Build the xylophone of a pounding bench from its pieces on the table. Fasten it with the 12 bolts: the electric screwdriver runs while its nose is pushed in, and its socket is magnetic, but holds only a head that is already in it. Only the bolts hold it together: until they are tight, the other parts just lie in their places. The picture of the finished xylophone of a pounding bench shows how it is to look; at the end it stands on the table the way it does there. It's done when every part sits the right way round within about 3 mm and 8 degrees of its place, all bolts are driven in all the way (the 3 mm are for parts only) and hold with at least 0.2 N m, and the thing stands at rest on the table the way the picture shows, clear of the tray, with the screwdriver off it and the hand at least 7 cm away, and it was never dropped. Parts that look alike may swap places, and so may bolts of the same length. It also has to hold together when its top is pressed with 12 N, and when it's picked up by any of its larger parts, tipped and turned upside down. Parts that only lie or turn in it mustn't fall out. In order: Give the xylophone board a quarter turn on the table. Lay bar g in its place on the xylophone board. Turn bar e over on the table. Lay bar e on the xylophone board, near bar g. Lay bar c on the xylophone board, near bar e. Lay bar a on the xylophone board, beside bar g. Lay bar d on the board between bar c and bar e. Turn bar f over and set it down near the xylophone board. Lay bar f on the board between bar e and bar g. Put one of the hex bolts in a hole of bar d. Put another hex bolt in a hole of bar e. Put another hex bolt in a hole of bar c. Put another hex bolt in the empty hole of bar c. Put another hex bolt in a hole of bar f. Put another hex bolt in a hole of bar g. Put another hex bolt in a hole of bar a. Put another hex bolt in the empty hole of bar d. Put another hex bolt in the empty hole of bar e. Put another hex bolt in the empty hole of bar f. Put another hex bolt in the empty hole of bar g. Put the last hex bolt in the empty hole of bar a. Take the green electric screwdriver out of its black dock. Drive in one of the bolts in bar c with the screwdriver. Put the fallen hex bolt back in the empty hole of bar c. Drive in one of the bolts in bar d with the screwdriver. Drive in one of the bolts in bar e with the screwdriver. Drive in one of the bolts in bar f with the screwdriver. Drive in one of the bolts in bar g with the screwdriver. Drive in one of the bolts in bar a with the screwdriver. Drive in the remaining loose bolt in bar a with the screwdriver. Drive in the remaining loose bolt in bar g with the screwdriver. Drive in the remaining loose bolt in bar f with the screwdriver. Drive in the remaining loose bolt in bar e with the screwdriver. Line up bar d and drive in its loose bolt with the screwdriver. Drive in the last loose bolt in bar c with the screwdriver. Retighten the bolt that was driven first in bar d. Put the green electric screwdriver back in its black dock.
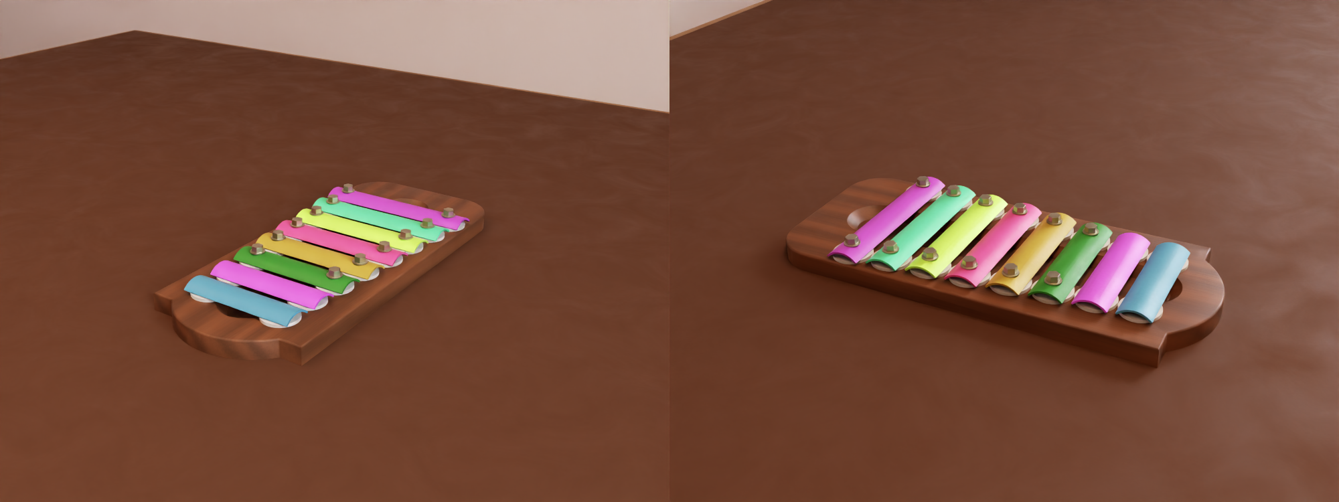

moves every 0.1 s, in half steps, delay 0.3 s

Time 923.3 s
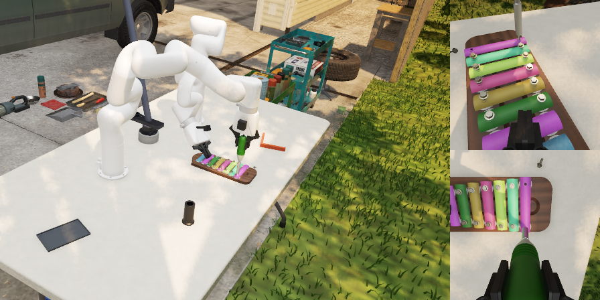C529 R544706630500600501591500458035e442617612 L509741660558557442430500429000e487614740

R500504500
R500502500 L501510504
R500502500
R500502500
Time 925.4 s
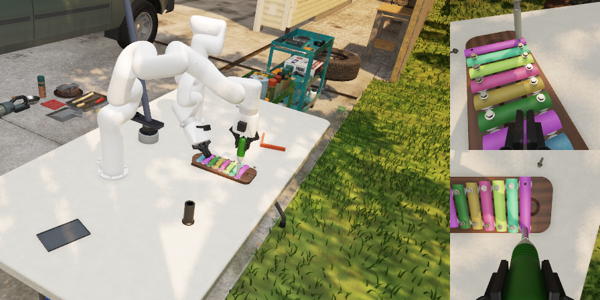C529 R544707630500600501591500458035e442618612 L509740660558557442430500429003e487614740

hold
hold
hold
hold
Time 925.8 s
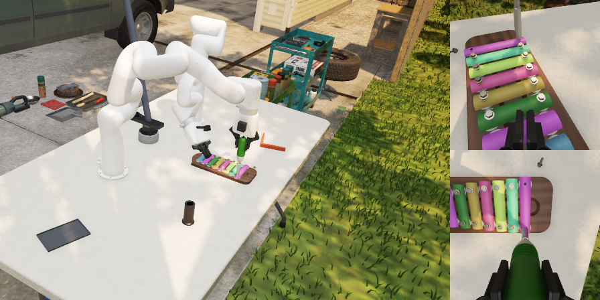C529 R544707630500600501591500458035e442618612 L509741660558557442430500429003e487614740

hold
hold
hold
hold
hold
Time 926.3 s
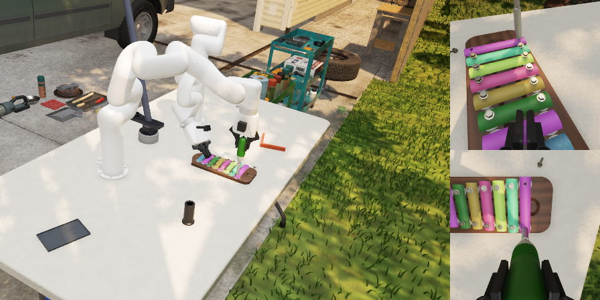C529 R544707630500600501591500458035e442618612 L509741660558557442430500429003e487614740

hold
hold
hold
hold
hold
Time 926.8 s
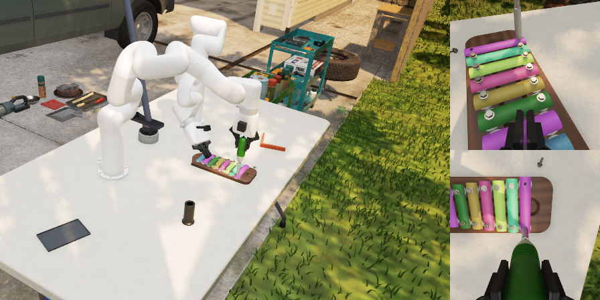C529 R544707630500600501591500458035e442618612 L509741660558557442430500429003e487614740

hold
hold
hold
hold
hold
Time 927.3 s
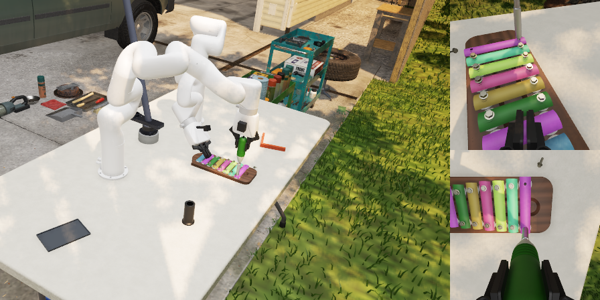C529 R544707630500600501591500458035e442618612 L509741660558557442430500429003e487614740

hold
hold
hold
hold
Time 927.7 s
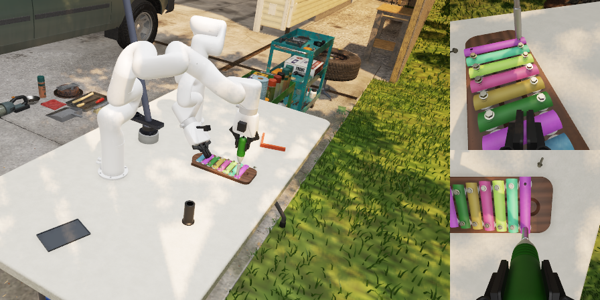C529 R544707630500600501591500458035e442618612 L509741660558557442430500429003e487614740

hold
hold
hold
hold
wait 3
